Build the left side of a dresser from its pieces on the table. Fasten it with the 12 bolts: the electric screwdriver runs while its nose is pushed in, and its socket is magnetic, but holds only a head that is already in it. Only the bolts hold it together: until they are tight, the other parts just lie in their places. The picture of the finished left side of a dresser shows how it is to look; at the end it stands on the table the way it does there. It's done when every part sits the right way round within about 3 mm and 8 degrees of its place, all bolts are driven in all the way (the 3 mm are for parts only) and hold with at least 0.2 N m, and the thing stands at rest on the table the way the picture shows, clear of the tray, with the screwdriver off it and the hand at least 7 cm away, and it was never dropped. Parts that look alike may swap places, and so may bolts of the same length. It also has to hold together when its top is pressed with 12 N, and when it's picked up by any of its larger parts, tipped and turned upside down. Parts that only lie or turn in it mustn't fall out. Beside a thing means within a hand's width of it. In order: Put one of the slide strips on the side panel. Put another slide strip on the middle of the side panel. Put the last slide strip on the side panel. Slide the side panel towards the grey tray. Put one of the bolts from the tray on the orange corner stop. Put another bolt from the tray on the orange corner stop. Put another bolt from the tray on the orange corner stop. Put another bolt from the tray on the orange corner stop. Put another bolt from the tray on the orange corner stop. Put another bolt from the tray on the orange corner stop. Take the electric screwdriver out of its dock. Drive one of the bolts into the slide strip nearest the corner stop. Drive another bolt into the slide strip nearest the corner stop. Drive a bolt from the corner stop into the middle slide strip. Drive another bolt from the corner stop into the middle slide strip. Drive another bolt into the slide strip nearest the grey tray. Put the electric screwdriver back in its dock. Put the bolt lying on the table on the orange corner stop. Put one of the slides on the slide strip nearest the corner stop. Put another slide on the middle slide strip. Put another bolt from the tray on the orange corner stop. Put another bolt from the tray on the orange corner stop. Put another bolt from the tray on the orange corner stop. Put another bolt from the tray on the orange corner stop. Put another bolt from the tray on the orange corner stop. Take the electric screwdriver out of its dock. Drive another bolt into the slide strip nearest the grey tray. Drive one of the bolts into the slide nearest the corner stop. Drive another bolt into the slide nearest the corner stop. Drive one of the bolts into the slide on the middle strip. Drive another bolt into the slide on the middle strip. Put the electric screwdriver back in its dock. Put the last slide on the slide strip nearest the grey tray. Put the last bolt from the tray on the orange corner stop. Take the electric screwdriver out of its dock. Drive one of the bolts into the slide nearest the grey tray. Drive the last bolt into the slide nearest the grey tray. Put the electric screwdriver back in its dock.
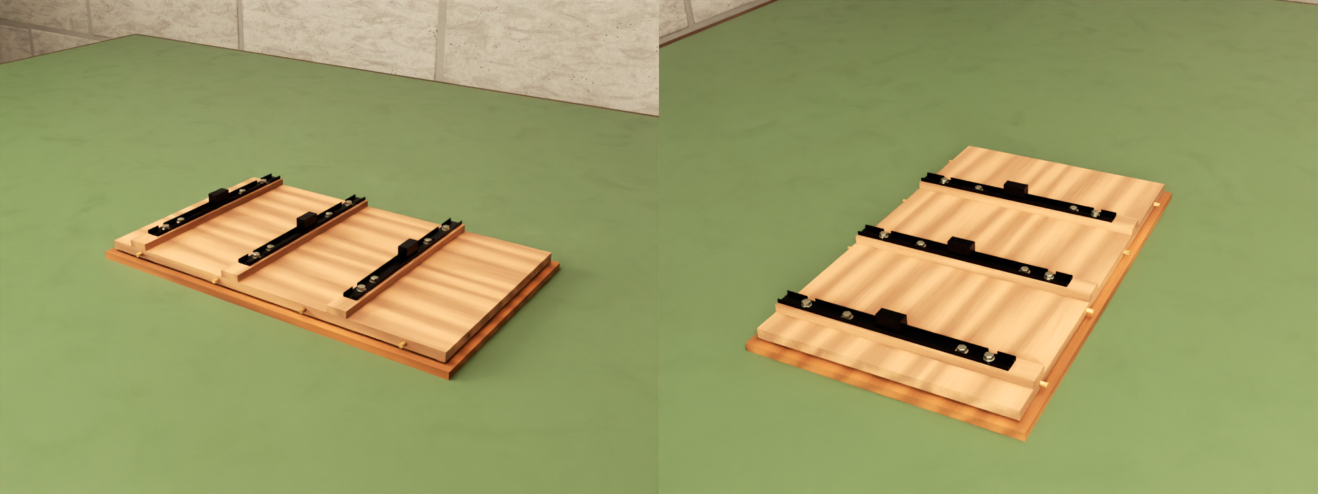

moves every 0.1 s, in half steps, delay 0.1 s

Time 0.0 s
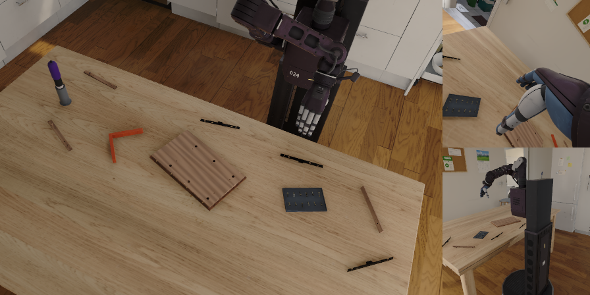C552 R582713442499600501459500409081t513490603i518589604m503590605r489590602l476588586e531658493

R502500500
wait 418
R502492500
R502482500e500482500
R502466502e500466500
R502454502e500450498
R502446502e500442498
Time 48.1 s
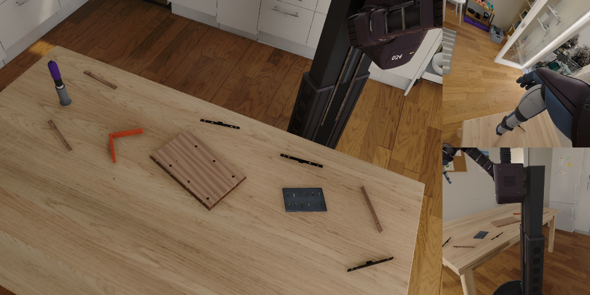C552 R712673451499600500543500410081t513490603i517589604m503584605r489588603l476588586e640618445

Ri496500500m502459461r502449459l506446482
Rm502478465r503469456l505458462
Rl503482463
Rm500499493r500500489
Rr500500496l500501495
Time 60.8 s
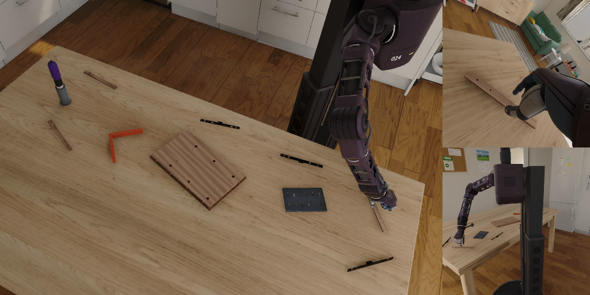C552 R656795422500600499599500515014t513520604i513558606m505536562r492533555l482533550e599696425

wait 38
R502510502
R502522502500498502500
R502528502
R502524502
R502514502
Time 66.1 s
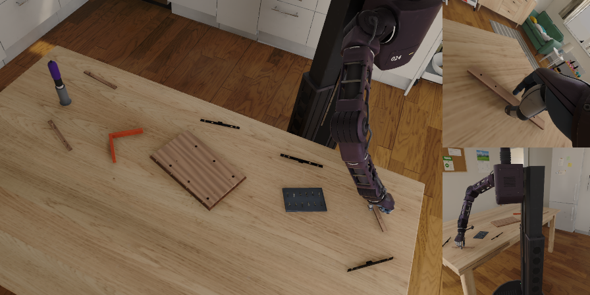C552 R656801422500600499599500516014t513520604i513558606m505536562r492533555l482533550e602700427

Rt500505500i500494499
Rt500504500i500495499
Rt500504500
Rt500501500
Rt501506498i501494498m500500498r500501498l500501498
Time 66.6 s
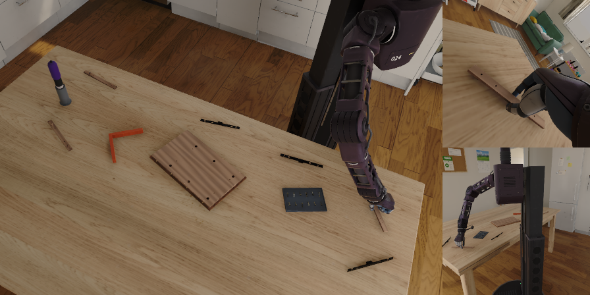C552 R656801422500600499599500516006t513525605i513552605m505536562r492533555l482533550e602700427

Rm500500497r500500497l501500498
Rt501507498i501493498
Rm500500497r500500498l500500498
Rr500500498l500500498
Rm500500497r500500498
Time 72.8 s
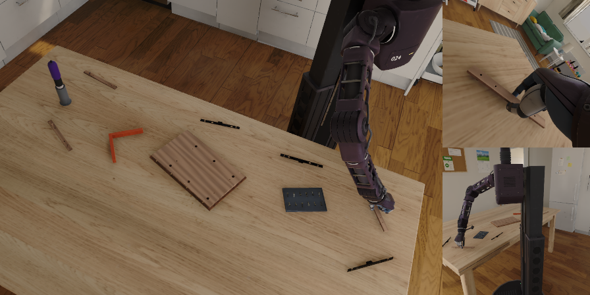C552 R656800422500600499599501516006t512526604i513551605m505538555r492535549l482535544e602700427

R486444505500514500500
R469442508500528500500
R451458508500542500500
R443480510500550498500
R437496509500554498500e408516551
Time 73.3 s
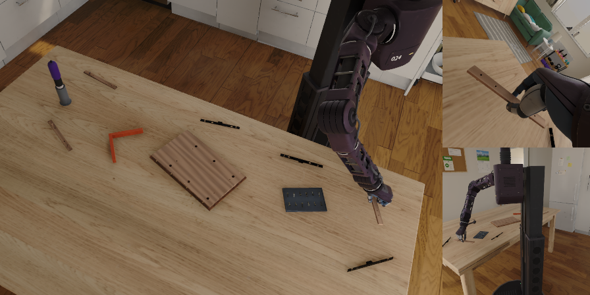C552 R650789423500600499600500495006t513526604i513551605m505538555r492535549l482535544e590691427

R435498509500556500500
R437498507500554500500
R435500509500554500500
R435500509500554500500
R437500511498554500500
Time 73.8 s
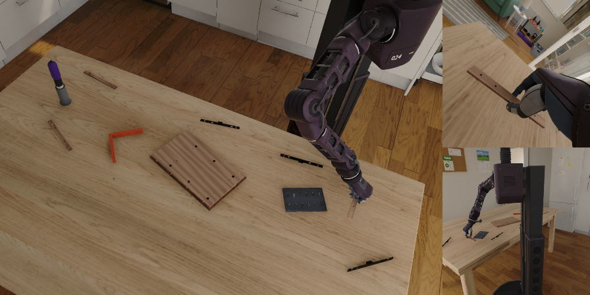C552 R634789425500600500587500451006t513526604i513551605m505538555r492535549l482535544e571695440

R437500511498556500500
R437500511498556500500
R437498509498554500500
R437500507500554500500
R437500505500554500500
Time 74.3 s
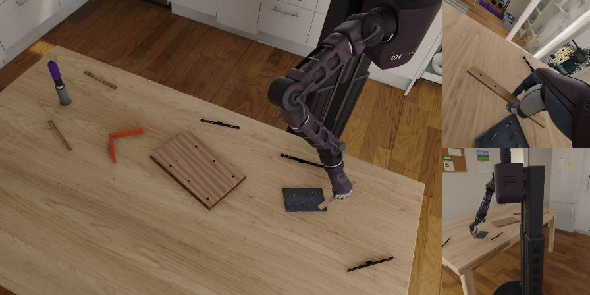C552 R620789427500600499560499420006t513526604i513551605m505538555r492535549l482535544e560696451

R437500505500556500500
R437500507498556500500
R435500509498556500500
R435500511498554500500
R437498509500554500500
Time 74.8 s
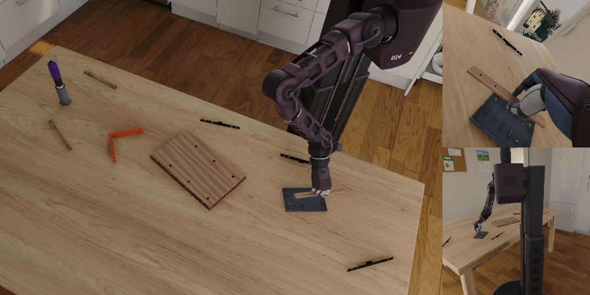C552 R603789429500600498513498401006t513526604i513551605m505538555r492535549l482535544e556694455

R439498507500554502500
R439500507500554502500
R439500509500556502500
R439498507500556502500
R439498507500554502500
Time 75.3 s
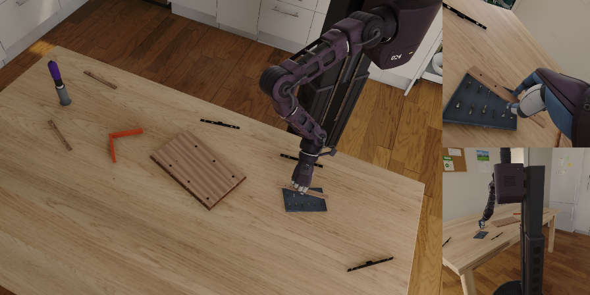C552 R587789430499600498467498406006t513526604i513551605m505538555r492535549l482535544e554692458

R437498505500554500500
R437498505500554500500
R437498507500556502500
R439498507500556502500
R439498507500554502500
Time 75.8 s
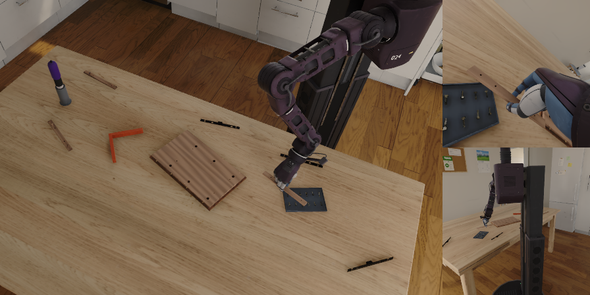C552 R573788432499600499432498427006t513526604i513551605m505538555r492535549l482535544e553690459

R439500507500554502500
R441500508500554502500
R439498509500556502500
R437496509500556500500
R437496507500554500500
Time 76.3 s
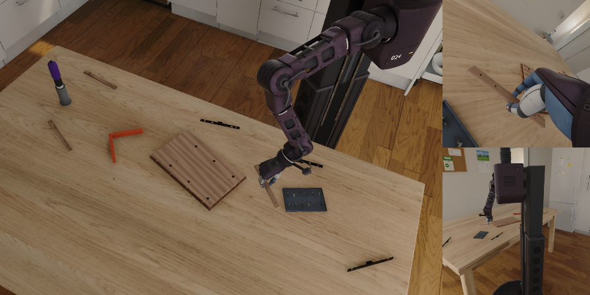C552 R556788434497600500405497470006t513526604i513551605m505538555r492535549l482535544e552688459

R437496507502554502500
R435498507502556502500
R435498507500554502500
R435496507500554500500
R437494509500554500500
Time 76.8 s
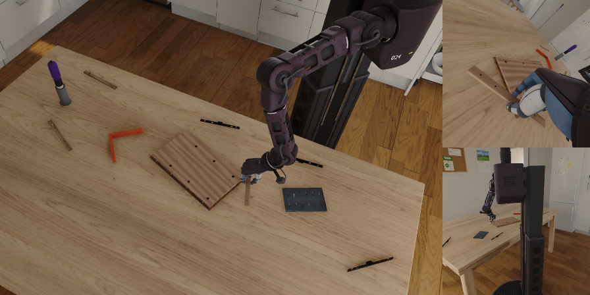C552 R540788436497600501401497516006t513526604i513551605m505538555r492535549l482535544e551686459

R439496507500556502500
R441498510502554502500
R443500508502552500500
R447504506502546500500e513524489
R460516505500536502500
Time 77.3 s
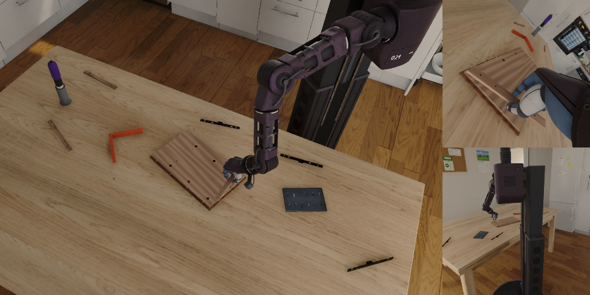C552 R525788438498600503418497557006t513526604i513551605m505538555r492535549l482535544e552687459

R474530504500524502500
R488534505500512500500
R496532504
hold
R502506502500500502500
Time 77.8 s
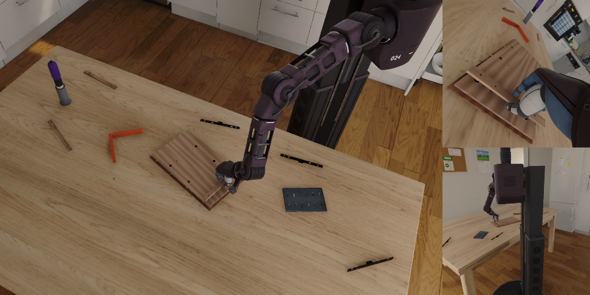C552 R519795439499600503428497569005t513526604i513551605m505538555r492535549l482535544e556696457

hold
hold
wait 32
R504500500
R504504500502502504500
R504508500502502506500
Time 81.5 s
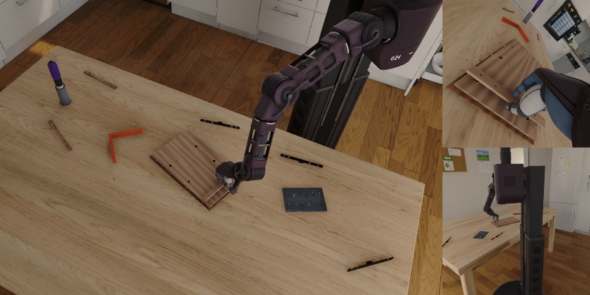C552 R519795439498600503428496569005t513526604i513551605m505538555r492535549l482535544e556697457

R504510500502502506500
R502508498
R502504500500500502500
hold
R502498500t501506499
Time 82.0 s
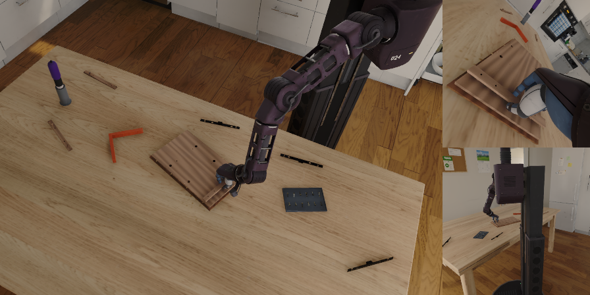C552 R520797438494600504429493570005t513527604i513551605m505538555r492535549l482535544e558701456

hold
hold
hold
hold
hold
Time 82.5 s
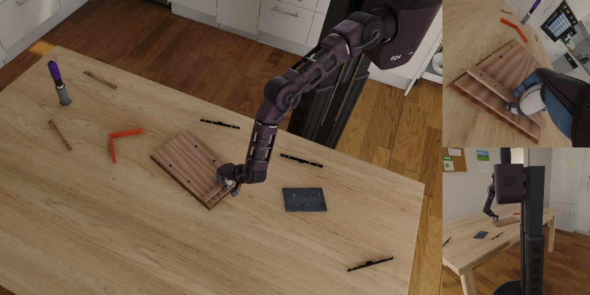C552 R519797438494600504429493570005t513526604i513551605m505538555r492535549l482535544e558700456

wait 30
R502502500
hold
hold
R500502502
hold
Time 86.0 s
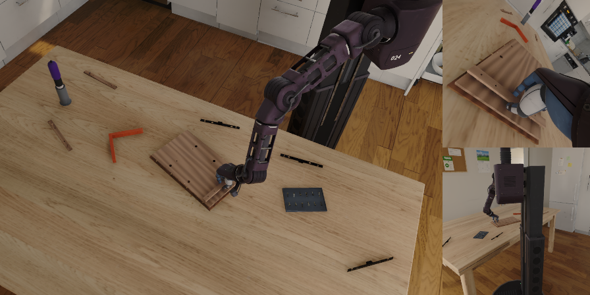C552 R519797438494600504429493570005t513526604i513551605m505538555r492535549l482535544e558701456

hold
R502498500
hold
hold
hold
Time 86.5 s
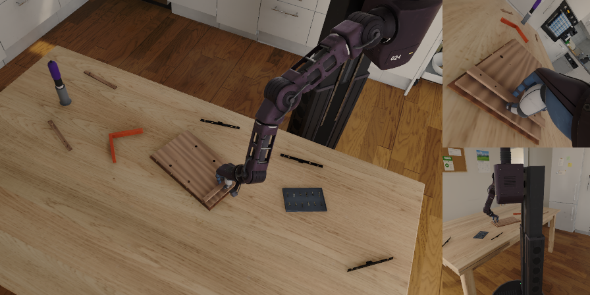C552 R519797438494600504429493570006t513526604i513551605m505538555r492535549l482535544e558701456

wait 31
R502500502
R502502502
hold
hold
R502504502
hold
hold
hold
hold
hold
Rt501505499i501495499
Rt500502500i500498500
Rt500499500i500501500
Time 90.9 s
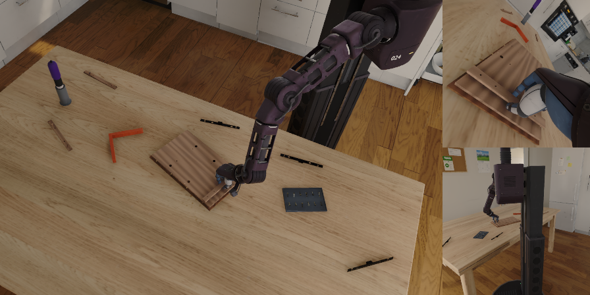C552 R519797438494600504429493570006t513526604i513551605m505538555r492535549l482535544e559701456

Rt500497500i500503500
Rt500494500i500505500
Rt500493500i499507499m500499503r500500502l500499502
Rt500492501i499505500l500499503
Rt500496501m500500505r500499505l500499504
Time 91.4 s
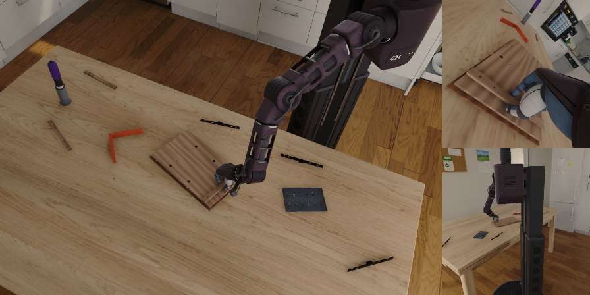C552 R519797439494600504429493570013t512521604i513557605m505537556r492535550l482534545e559701456

Rm500500505l501499504
Rr500499504
R504500500m500500502
R504486500m500500501l500500501
R504470500
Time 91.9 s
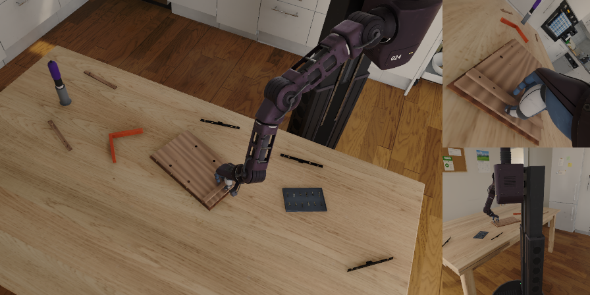C552 R519797439494600504429493570015t513521605i512559606m505537562r492534555l483533550e558701456

R502460500t500499500
R504464502t500501500
R502478502
hold
hold
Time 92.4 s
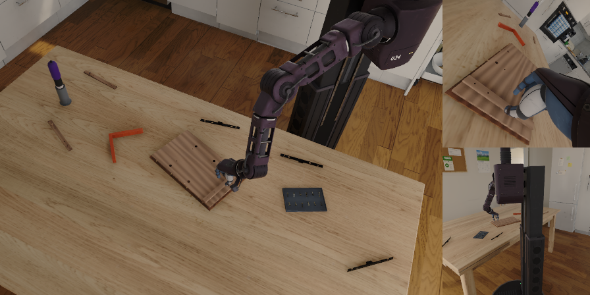C552 R519790439494600504429493570015t512520605i512559606m505537562r492534555l482533550e555694457

hold
hold
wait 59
B499496496
B497489491
B495481484
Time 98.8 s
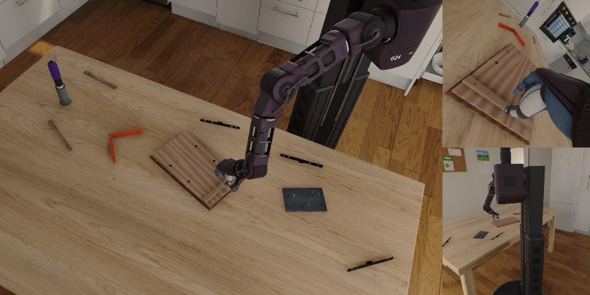C552 R519790439494600504429493570015t513520605i512559606m505537562r492534555l482533550e554694457

B494474478
B492467472
B490460467
B488455461
B487451457
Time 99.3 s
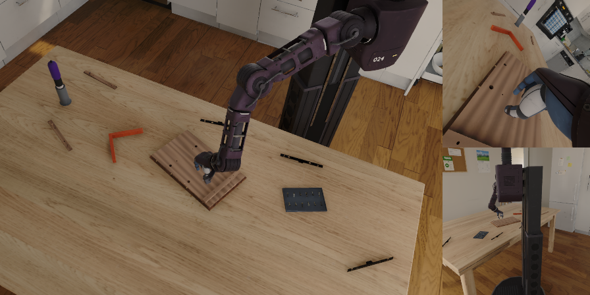C552 R500791446495600505434493575015t513520605i512559606m505537562r492534555l482533550e534694462

B485447454
B485444453
B484442451
R502498500 B484442450
B484441449
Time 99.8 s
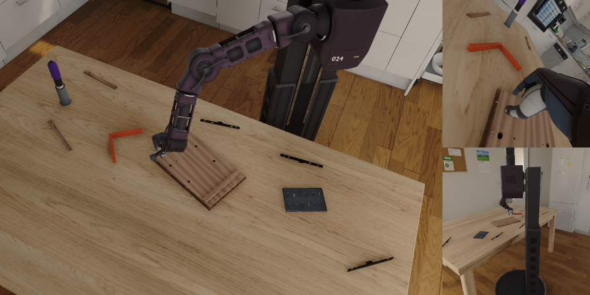C552 R457791469496600506448493585015t513520605i512559606m505537562r492534555l482533550e496694478

B484442450
B485444452
B486447455
B487452459
B488458463
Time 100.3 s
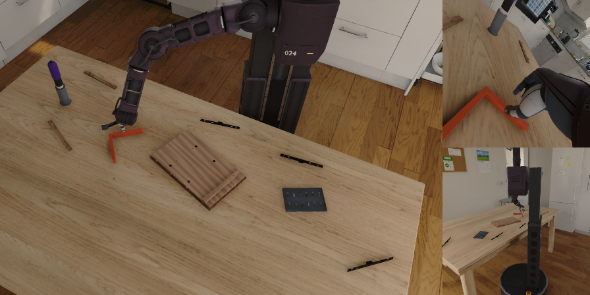C552 R418791500497600506464493593015t513520605i512559606m505537562r492534555l482533550e459693501

B490463468
B492469473
B494475479
B496483486
B498491493
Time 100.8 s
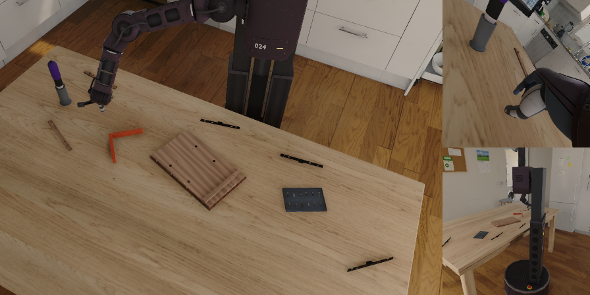C552 R398791522497600506475493596015t513520605i512559606m505537562r492534555l482533550e438693519

hold
B500500499
B500499499
B500498498
B500497498
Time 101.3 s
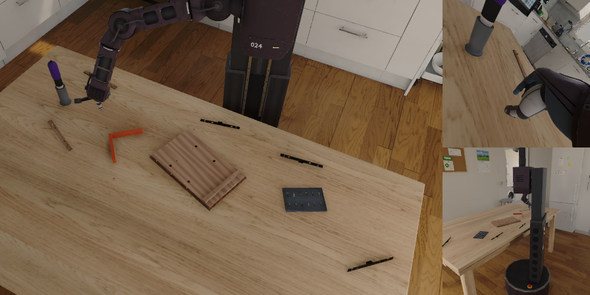C552 R396790525497600507476493597015t513520605i512559606m505537562r492534555l482533550e435693522

B499497497
B499496497
B499496496
B499495496
B499494496
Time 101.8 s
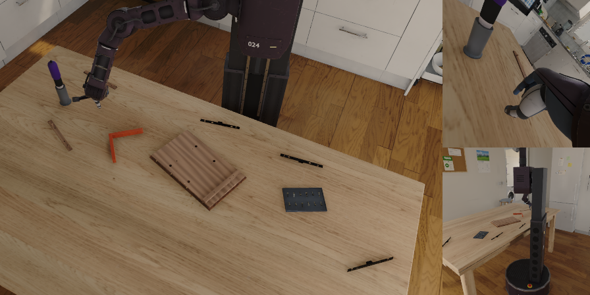C552 R394790527497600507477493597015t513520605i512559606m505537562r492534555l482533550e434694523

B499494495
B498493494
B498493494
B498492494
B498492493
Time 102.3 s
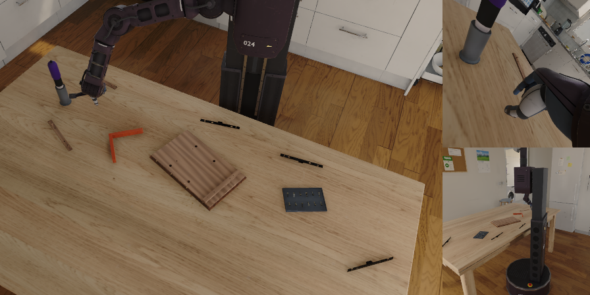C552 R390790531498600507479493597015t513520605i512559606m505537562r492534555l482533550e430694527

B498491492
B498491492
B498491492
B498491492
B498490492
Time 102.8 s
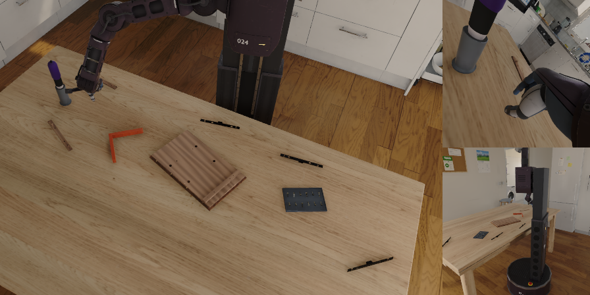C552 R386791537498600507482493598015t513520605i512559606m505537562r492534555l482533550e426694532

B497489491
B497489491
B498490491
B498489491
B497489490
